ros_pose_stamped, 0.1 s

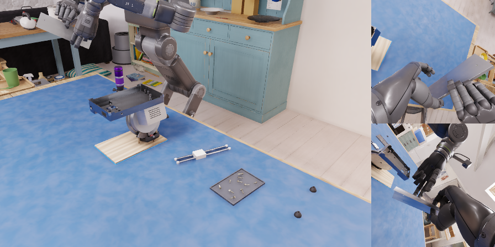R 525 121 363, 57 19 -80, 27 87 41, 0, tips 17 41 106, 19 52 107, 7 45 63, -10 43 56, -22 41 51. L 496 168 350, -19 -85 -48, -60 -29 75, 75, tips 15 -2 125, 24 -91 125, 7 -92 125, -10 -40 66, -21 -39 59. Base. Camera 1047 1339 621, -61 -62 -49, -71 70 0
right_pose: {position: {x: 0.5251, y: 0.1210, z: 0.3630}, orientation: {x: 0.196, y: 0.927, z: 0.163, w: 0.276}}
right_gripper: {position: 0.0000}
right_thumb: {thumb_x: 0.0174, thumb_y: 0.0409, thumb_z: 0.1062}
right_index: {index_x: 0.0193, index_y: 0.0524, index_z: 0.1074}
right_middle: {middle_x: 0.0066, middle_y: 0.0448, middle_z: 0.0627}
right_ring: {ring_x: -0.0101, ring_y: 0.0426, ring_z: 0.0559}
right_little: {little_x: -0.0218, little_y: 0.0413, little_z: 0.0509}
left_pose: {position: {x: 0.4959, y: 0.1677, z: 0.3504}, orientation: {x: 0.799, y: -0.323, z: 0.083, w: 0.501}}
left_gripper: {position: 0.0745}
left_thumb: {thumb_x: 0.0147, thumb_y: -0.0020, thumb_z: 0.1245}
left_index: {index_x: 0.0238, index_y: -0.0913, index_z: 0.1251}
left_middle: {middle_x: 0.0066, middle_y: -0.0917, middle_z: 0.1251}
left_ring: {ring_x: -0.0098, ring_y: -0.0399, ring_z: 0.0659}
left_little: {little_x: -0.0213, little_y: -0.0394, little_z: 0.0592}
base: {forward: 0.0000, left: 0.0000, turn_left: 0.000}

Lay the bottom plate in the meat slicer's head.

right_pose: {position: {x: 0.5250, y: 0.1210, z: 0.3633}, orientation: {x: 0.196, y: 0.927, z: 0.163, w: 0.276}}
right_thumb: {thumb_x: 0.0193, thumb_y: 0.0519, thumb_z: 0.1001}
right_index: {index_x: 0.0221, index_y: 0.0395, index_z: 0.0974}
right_middle: {middle_x: 0.0066, middle_y: 0.0449, middle_z: 0.0627}
right_ring: {ring_x: -0.0107, ring_y: 0.0421, ring_z: 0.0564}
right_little: {little_x: -0.0211, little_y: 0.0406, little_z: 0.0515}
left_pose: {position: {x: 0.4929, y: 0.1578, z: 0.3425}, orientation: {x: 0.783, y: -0.313, z: 0.101, w: 0.529}}
left_gripper: {position: 0.0744}
left_thumb: {thumb_x: 0.0147, thumb_y: -0.0019, thumb_z: 0.1245}
left_index: {index_x: 0.0238, index_y: -0.0914, index_z: 0.1252}
left_middle: {middle_x: 0.0066, middle_y: -0.0919, middle_z: 0.1251}
left_ring: {ring_x: -0.0099, ring_y: -0.0399, ring_z: 0.0659}
left_little: {little_x: -0.0211, little_y: -0.0397, little_z: 0.0593}
base: {forward: 0.0000, left: 0.0002, turn_left: 0.000}
